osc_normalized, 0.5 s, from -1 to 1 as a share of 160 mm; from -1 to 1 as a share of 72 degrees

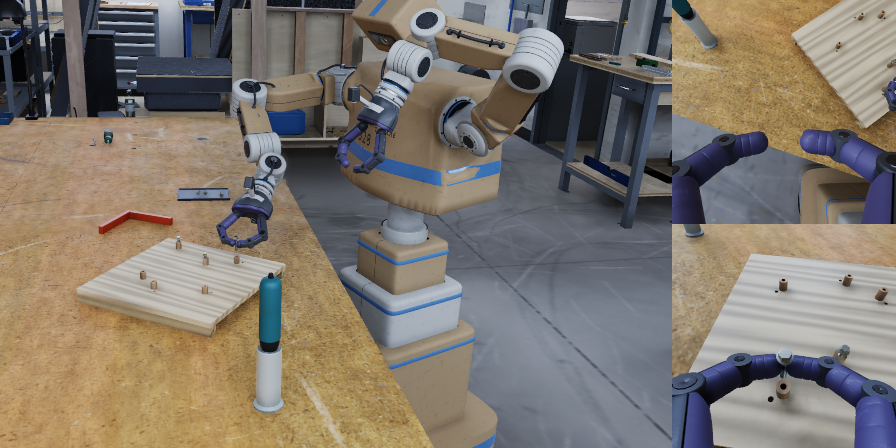R 547 80 833, 67 55 -50, 64 -77 0, 2, tips 0 -10 130, 0 9 130. L 428 323 1057, 53 0 -85, 0 -100 0, 23, tips 0 20 130, 0 -19 131. Base. Camera 1189 1386 1440, -53 -77 -35, -83 55 5

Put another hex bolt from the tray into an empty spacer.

[-0.017, -0.015, -0.072, 0.000, 0.000, 0.000, 1.00, 0.000, 0.000, 0.000, 0.000, 0.000, 0.000, 0.000, 0.000, 0.000, 0.000, 0.000, 0.000, 0.64, 0.000, 0.000, 0.000, 0.000, 0.000, 0.000, 0.000, 0.000, 0.000]
